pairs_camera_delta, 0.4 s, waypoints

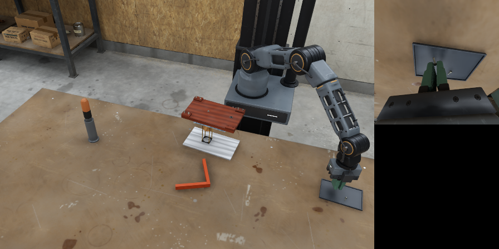R 555 220 1194, -2 81 59, 100 5 -3, 6. Base. Camera 979, 0 -76 -65

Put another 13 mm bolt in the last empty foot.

position x=-89 y=-73 z=-27 rotation rx=-15.5 ry=+1.7 rz=+20.0 grip=-6 | base forward=+0 left=+0 turn_left=+0.0
